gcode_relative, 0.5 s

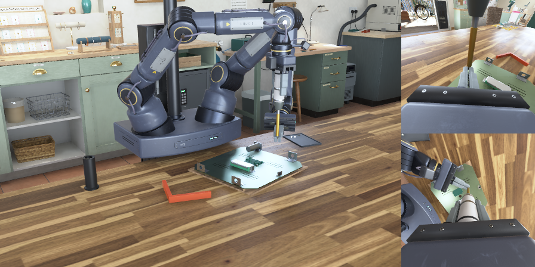R 454 142 291, -1 0 -100, 99 -17 -1, 35. L 445 150 122, 67 -68 -31, -71 -71 1, 2. Base. Camera 1546 -836 614, -81 50 -31, 53 85 -2

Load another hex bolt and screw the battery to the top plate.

T1 G91 G1 X-0.7 Y0.7 Z-0.1 A-0.3 B-0.5 C-21.1 S0.0
T2 G91 G1 X0.0 Y0.0 Z0.0 A0.0 B0.0 C0.0 S0.0
